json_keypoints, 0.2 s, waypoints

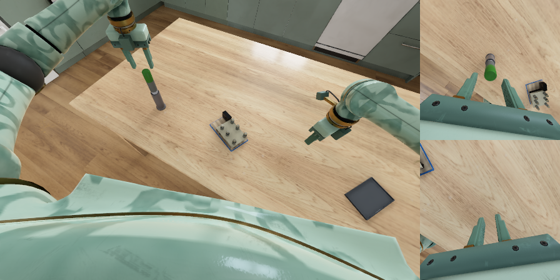R 441 -300 122, 0 0 -100, 66 -75 0, 23. L 567 349 238, 0 0 -100, 19 -98 0, 54. Base. Camera 126 12 601, 45 9 -89, 19 -98 0
{"right": {"points": [441.2, -299.7, 242.4, 426.4, -283.2, 122.4, 454.9, -316.0, 122.3]}, "left": {"points": [566.8, 349.8, 358.0, 573.7, 313.2, 238.1, 559.8, 385.7, 237.9]}, "base": [0.0, 0.0, 0.000]}

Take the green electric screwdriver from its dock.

{"right": {"points": [441.2, -299.7, 242.3, 426.5, -283.2, 122.4, 455.0, -316.0, 122.2]}, "left": {"points": [568.7, 348.9, 332.4, 574.6, 312.1, 212.5, 561.1, 384.7, 212.3]}, "base": [0.0, 0.1, 0.000]}
